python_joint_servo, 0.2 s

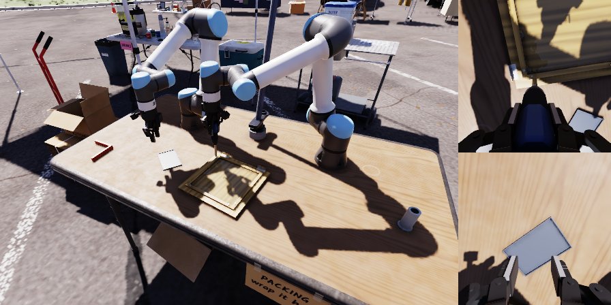R joints -11 -12 131 118 91 63, 433 -359 151, 0 0 -100, -96 -28 0, 41. L joints 50 13 99 111 90 -56, 321 -90 195, 0 1 -100, 97 -26 0, 33. Camera 1122 430 773, -70 -39 -60, -47 88 -3
right.servo_j([-0.191, -0.213, 2.280, 2.060, 1.581, 1.094])
right.gripper.move(0.041)
left.servo_j([0.864, 0.220, 1.721, 1.936, 1.577, -0.971])
left.gripper.move(0.033)

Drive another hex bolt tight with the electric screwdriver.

left.servo_j([0.826, 0.252, 1.638, 1.883, 1.577, -1.008])
left.gripper.move(0.000)
